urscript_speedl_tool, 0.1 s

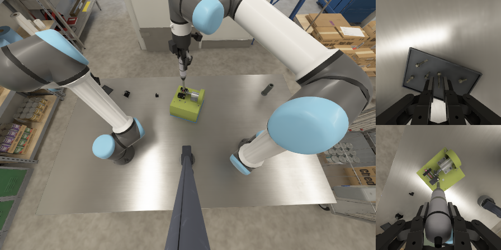R -25 445 511, 0 100 0, 53 0 -85, 34. L -699 794 631, -2 100 -9, 19 9 98, 15. Camera 840, 0 92 39, 100 0 0

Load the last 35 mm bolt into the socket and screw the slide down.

speedl(in_tool([0.000, 0.001, 0.000, 0.00, 0.00, 0.00]), a=5) # right
rq_move(181) # right
speedl(in_tool([-0.022, 0.000, 0.008, -0.25, -0.03, 0.00]), a=5) # left
rq_move(227) # left
